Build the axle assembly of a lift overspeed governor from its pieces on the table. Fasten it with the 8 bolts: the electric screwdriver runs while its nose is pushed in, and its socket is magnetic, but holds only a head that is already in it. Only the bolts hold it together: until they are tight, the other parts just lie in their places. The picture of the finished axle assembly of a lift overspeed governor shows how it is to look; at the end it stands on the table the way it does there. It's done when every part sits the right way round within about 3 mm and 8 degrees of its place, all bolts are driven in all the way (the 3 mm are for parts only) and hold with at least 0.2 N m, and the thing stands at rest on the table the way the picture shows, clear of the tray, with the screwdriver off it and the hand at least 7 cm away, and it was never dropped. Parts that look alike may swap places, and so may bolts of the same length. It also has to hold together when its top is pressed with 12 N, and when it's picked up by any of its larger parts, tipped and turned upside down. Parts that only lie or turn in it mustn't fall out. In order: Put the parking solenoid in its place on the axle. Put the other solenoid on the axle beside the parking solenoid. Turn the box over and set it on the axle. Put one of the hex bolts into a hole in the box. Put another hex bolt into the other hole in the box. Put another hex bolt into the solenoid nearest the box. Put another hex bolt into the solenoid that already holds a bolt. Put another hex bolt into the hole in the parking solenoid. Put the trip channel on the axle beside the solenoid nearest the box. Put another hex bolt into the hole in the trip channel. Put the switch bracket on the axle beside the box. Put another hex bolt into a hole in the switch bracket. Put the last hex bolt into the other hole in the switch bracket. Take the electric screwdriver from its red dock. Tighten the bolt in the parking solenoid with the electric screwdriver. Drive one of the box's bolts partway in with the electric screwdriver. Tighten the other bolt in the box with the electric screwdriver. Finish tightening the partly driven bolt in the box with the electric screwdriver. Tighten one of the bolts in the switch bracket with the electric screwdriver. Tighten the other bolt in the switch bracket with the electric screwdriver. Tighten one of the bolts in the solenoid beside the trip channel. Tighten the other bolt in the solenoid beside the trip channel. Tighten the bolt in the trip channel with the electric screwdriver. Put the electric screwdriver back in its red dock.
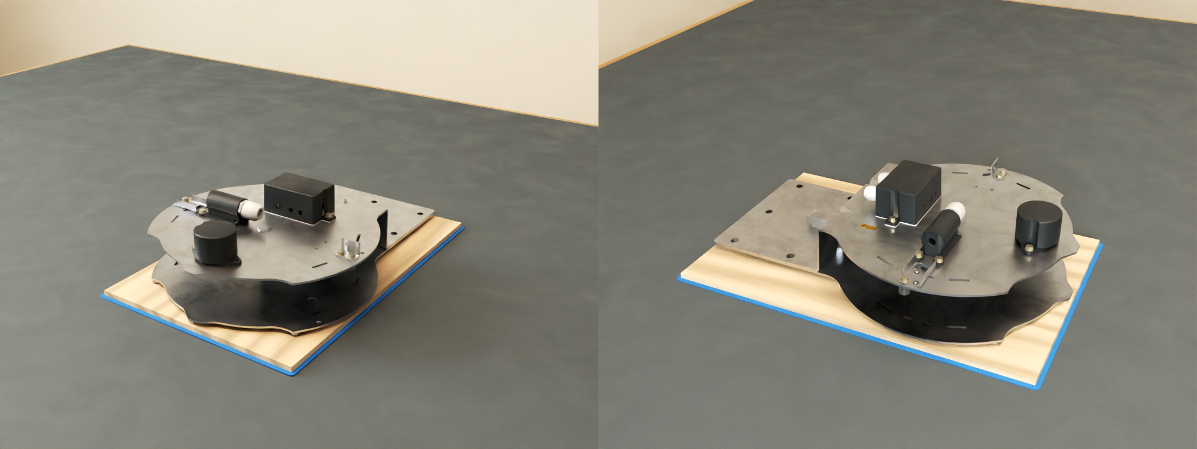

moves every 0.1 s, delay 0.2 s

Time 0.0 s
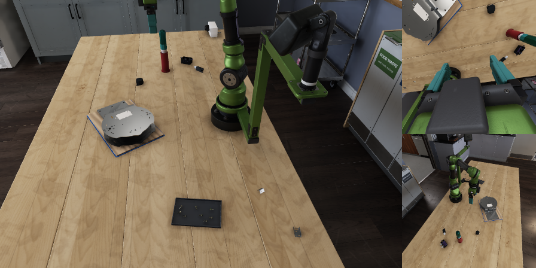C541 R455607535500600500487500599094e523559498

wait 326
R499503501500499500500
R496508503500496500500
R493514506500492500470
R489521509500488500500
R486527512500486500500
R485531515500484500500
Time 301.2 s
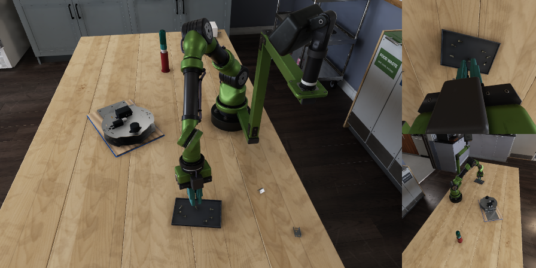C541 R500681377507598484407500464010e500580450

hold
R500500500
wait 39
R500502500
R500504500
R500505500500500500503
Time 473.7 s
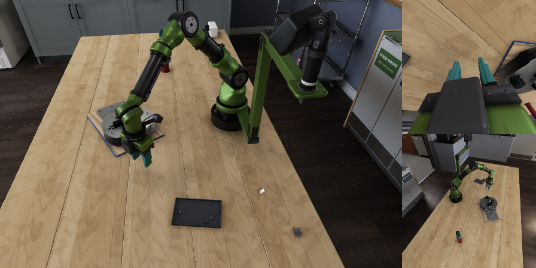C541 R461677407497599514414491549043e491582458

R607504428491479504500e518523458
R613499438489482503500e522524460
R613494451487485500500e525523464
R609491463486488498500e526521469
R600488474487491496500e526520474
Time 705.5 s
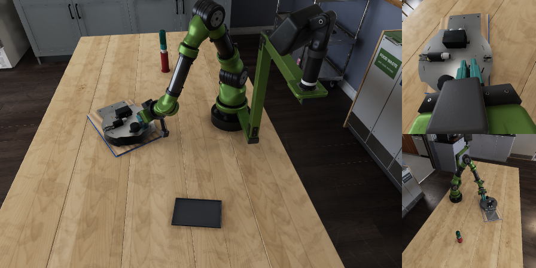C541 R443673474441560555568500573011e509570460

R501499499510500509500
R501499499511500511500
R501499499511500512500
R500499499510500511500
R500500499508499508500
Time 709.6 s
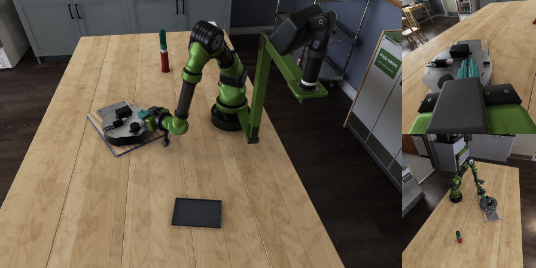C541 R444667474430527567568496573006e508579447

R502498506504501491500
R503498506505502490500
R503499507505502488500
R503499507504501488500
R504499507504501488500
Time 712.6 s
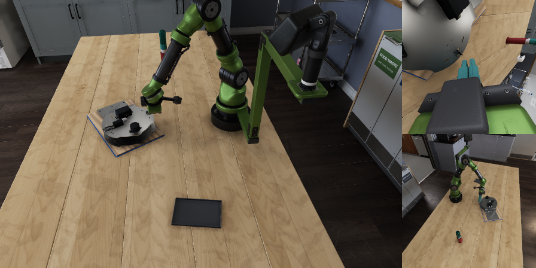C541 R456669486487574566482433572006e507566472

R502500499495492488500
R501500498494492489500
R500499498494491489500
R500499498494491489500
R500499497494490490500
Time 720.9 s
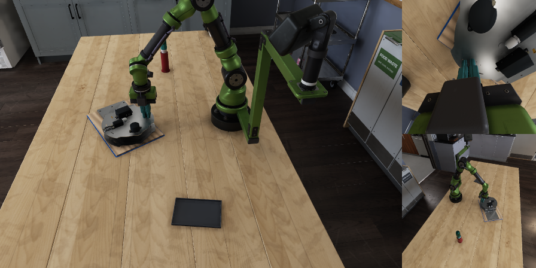C541 R448675479500600508400500500006e503565488

hold
R501501500500500500514
R501501500500500500504
hold
hold
R500501500
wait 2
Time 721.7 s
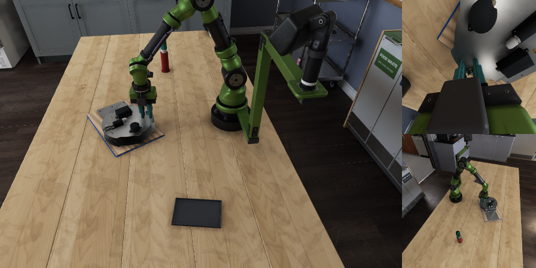C541 R448675479500600508400500500020e503565488

hold
hold
hold
hold
hold
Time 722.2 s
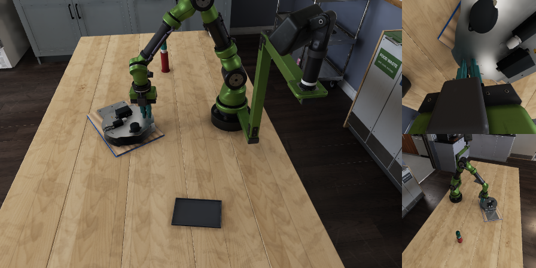C541 R449675479500600508400500500010e503565488

hold
Re499500505
hold
hold
R499497500
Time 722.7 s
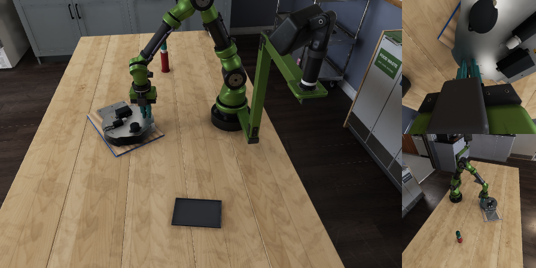C541 R449675479500600508400500501010e503565489

R499492500
R500487498
R500484497
R500485496
R501488497
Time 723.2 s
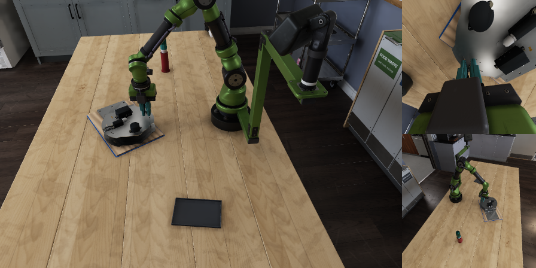C541 R448670479500600508400500500010e506563489

R500492498
hold
R500500500
hold
hold
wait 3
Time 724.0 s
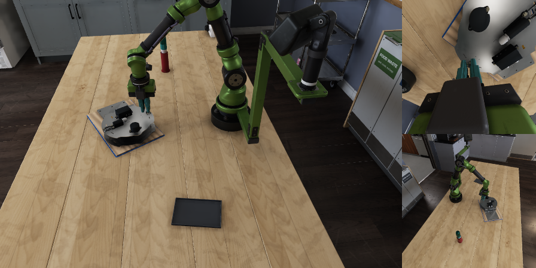C541 R449667478500600508400500500010e508563489

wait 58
R500499503499501500500
R501498508498503500500
R502496514497507500500
R503493521495511500500
R505491527494513501540
R507491531493515501540
R507491534493517502540
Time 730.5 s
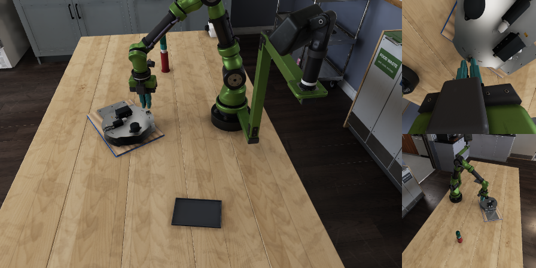C541 R450664487500600501401500516010e513561493

R505491536493517502540
R504491535493517502539
R504491534494517503500
R504491534494516504500
R505491534494516504500
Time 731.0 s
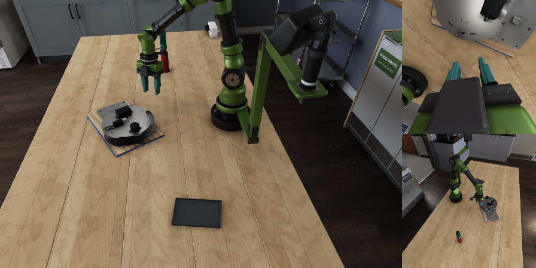C541 R453659504495599489410500544051e520560496

R505491534494517504500
R504492534494517505500
R503493535495517505500
R503494534496517505500
R503494534496517506500
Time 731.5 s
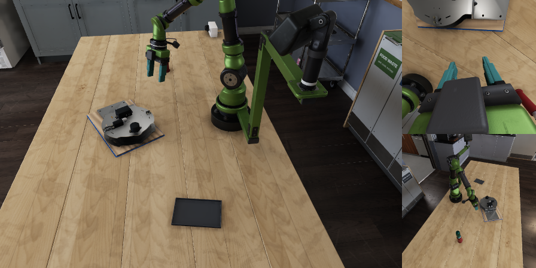C541 R455655523481596481429500570062e522559499

R503494536496516506500
R503495536496516506500
R504496536496517506500
R505495537497517507500
R504495537498517507500
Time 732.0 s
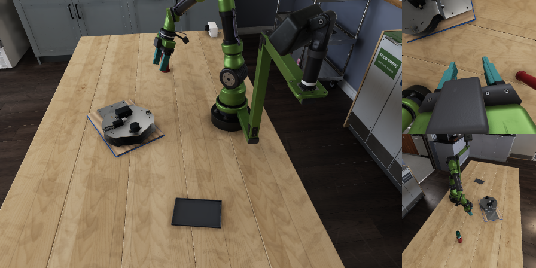C541 R456652543465592482455500589062e522560504

R504496538499517507500
R505496538499517507500
R506497538499517507500
R506497538500517508500
R506497538500517508500
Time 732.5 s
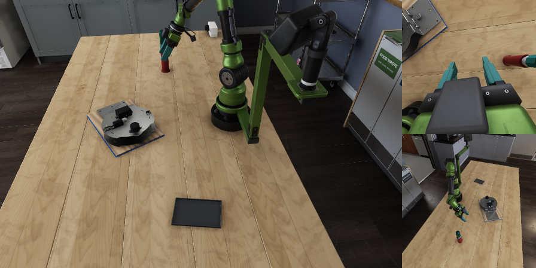C541 R459649564448585493486500599062e520561509

R507496537500517507500
R507496536501517507500e493504507
R506497536502516507500
R504498532502515507500
R505498529502513506500
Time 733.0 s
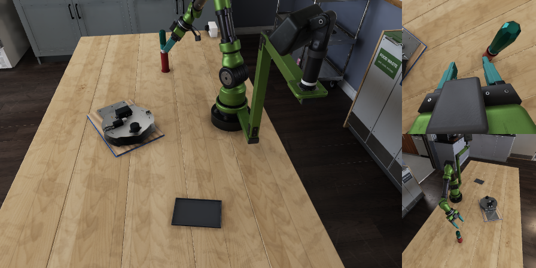C541 R462647584437577512518500598062e517563514

R504499522502510504500
R503499516501507503500e493503503
R501500510501505502500
hold
hold
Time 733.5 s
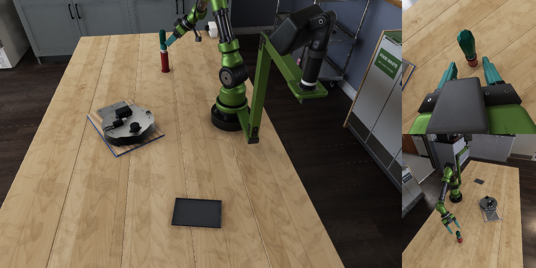C541 R464647597435571526537500593062e514565517

hold
hold
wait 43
R498502501
R493506502
R489509502
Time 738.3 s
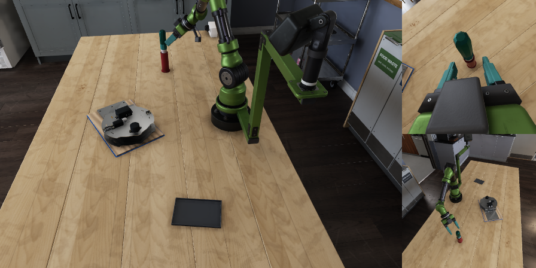C541 R463647598435571527538500592062e514565517

R488511503
R488512504
R488512505
R488512505
R488512504
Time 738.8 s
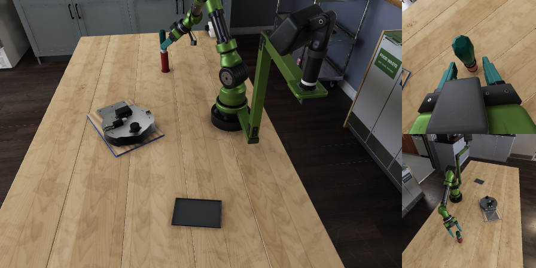C541 R457653599435571527538500592062e509568522

R489512504
R491510504
R494507503
hold
hold
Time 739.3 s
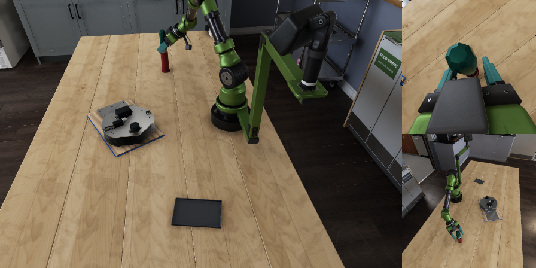C541 R452659602435571527538500592062e505572525

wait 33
R500500500500500500460
R500500500500500500460
R500500500500500500460
hold
R500500500500500500460
R500500500500500500460
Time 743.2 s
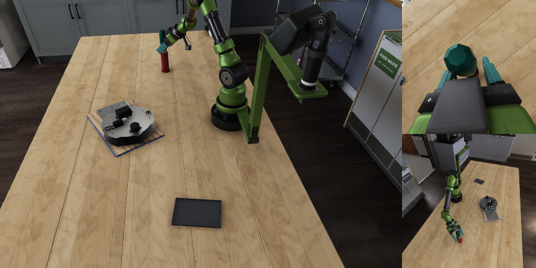C541 R452659602435571527538500592043e505572525

R500500500500500500490
R500500500500500500490
R500500500500500500490
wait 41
R500498500
R501492501
R501483501
R501475500
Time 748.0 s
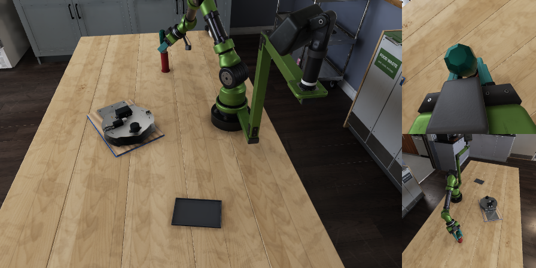C541 R452658602435571527538500592038e505572525

R500469500
R500463501
R499460501
R499461501
R500465500
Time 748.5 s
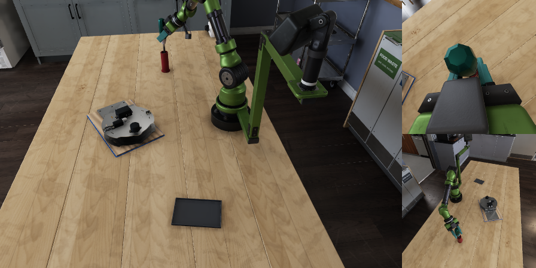C541 R452638602435571527538500592038e509567519

R501471500
R500478501
R500484501
R500490500
R500495500
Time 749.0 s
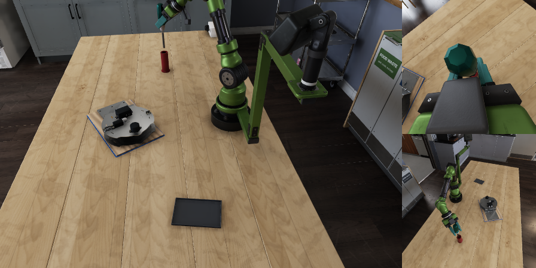C541 R452626602435571527538500592038e512565515

hold
hold
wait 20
R499499494500498500500
R497498485500496500500
R495497473500493500500
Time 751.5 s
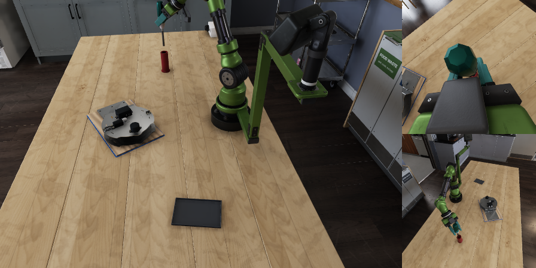C541 R452625602435571527538500592038e513565514

R493497463500490500500
R492497455500488500500
R491497448499487500500
R491497447499487499500
R490498448500487500500
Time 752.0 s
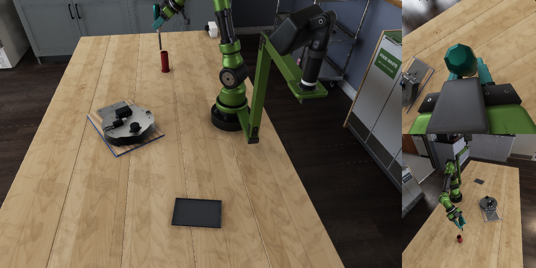C541 R449624583431570516522500598038e521560505

R491498449500487500500
R491498449499486500500
R492499449499486500500
R494502449500486500500
R493503448500487500500
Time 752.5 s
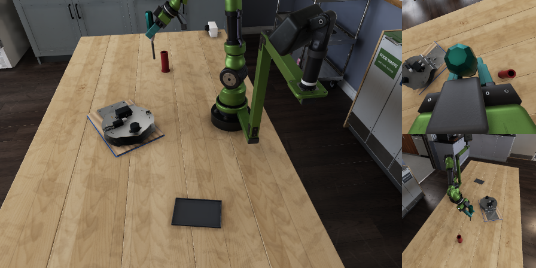C541 R444623551429571496494500600038e532558497

R491503449500487500500
R491504449500486500500
R492505449500486500500
R494504450499487500500
R495504452499487500500
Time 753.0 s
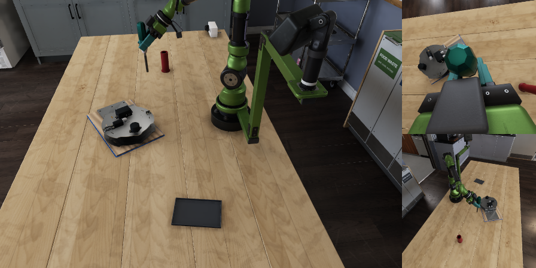C541 R439626523433571478469499595038e538558494

R494504451500487500500
R492505450500487500500
R491506449500487500500
R492507448500487500500
R492508449500487500500
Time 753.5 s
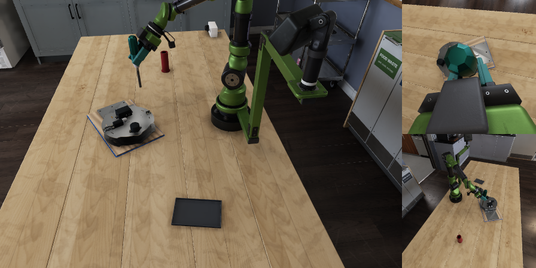C541 R436629495441571462446500584038e537558493

R493509451500487500500
R493508453499487500500
R492507456499487500500
R493507462500489500500
R496506470500492500500
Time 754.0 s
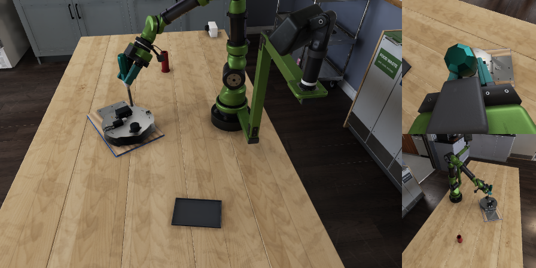C541 R432634470451571450429500570038e528558493

R498507480500495501500
R499508489500497501500
R500506495
hold
hold
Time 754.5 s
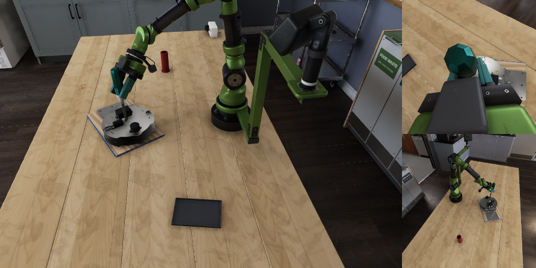C541 R430638458457571444421500561038e523559492

hold
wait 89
R502499495
R504499488
R504499486
R504500488
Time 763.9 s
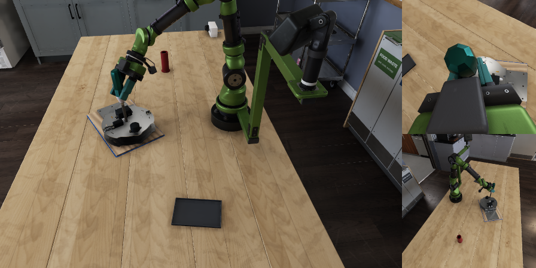C541 R431638455457571445421500561038e523559492

R504503492
R502507497
R501509500
R501509501
R501507501
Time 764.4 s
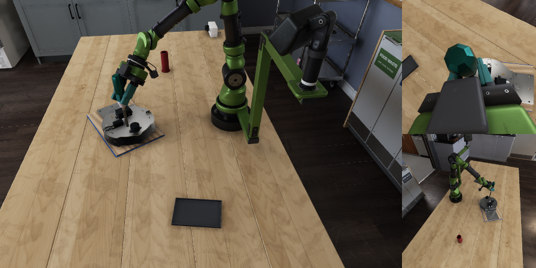C541 R433641452457571444421500561038e523559491

R501505501
R501503501
R501503500
R500503500
R500503500
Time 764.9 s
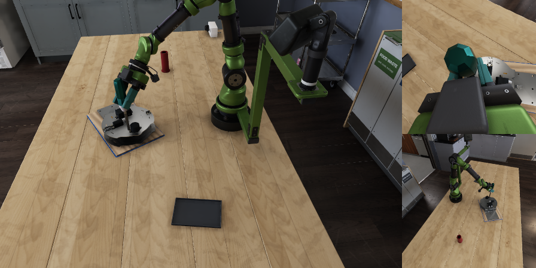C541 R433644452457571444421500561038e521559491

hold
hold
hold
hold
hold
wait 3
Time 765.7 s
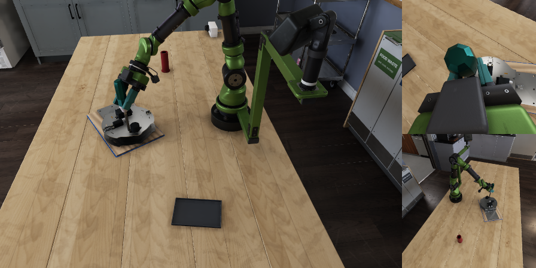C541 R433645452457571444421500561038e521559491

hold
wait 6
R500499500
R501498500
R501498500
R502498499
